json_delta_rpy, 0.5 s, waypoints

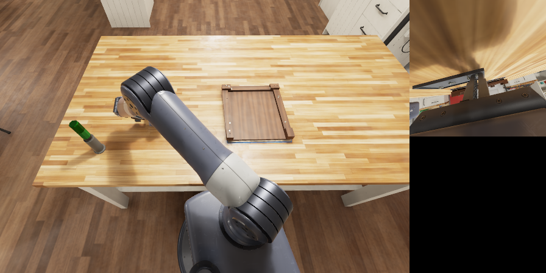R 544 162 779, 5 -79 -61, 100 7 0, 6. Base. Camera 8 140 1480, 50 -11 -86, -22 -98 0

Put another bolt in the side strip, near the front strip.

{"arm": {"position": {"x": 3.1, "y": -27.0, "z": 34.1}, "rotation": {"roll": 5.4, "pitch": 6.2, "yaw": -3.4}, "grip": 0.00}, "base": {"forward": 0.0, "left": 0.1, "turn_left": 0.0}}
